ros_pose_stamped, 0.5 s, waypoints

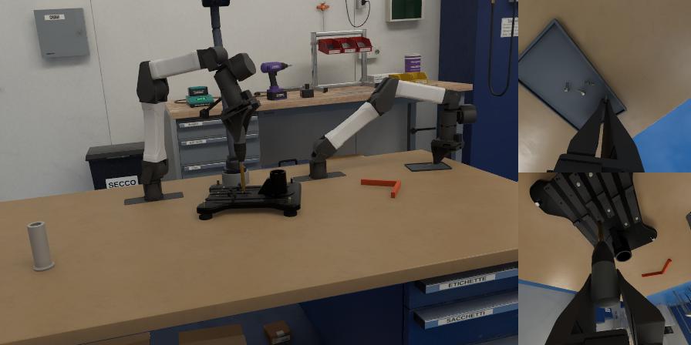R 272 -28 982, 26 33 -91, -79 61 0, 37. L 107 759 776, 0 1 -100, -48 88 0, 6. Camera 1686 -300 1251, -94 22 -26, 24 97 -6
right_pose: {position: {x: 0.2724, y: -0.0278, z: 0.9823}, orientation: {x: -0.431, y: 0.877, z: 0.093, w: 0.192}}
right_gripper: {position: 0.0373}
left_pose: {position: {x: 0.1074, y: 0.7587, z: 0.7756}, orientation: {x: -0.245, y: 0.969, z: 0.002, w: 0.001}}
left_gripper: {position: 0.0059}

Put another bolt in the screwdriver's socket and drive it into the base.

right_pose: {position: {x: 0.2705, y: -0.0314, z: 0.9822}, orientation: {x: -0.430, y: 0.879, z: 0.089, w: 0.185}}
right_gripper: {position: 0.0273}
left_pose: {position: {x: 0.1074, y: 0.7586, z: 0.7756}, orientation: {x: -0.245, y: 0.969, z: 0.002, w: 0.001}}
left_gripper: {position: 0.0000}
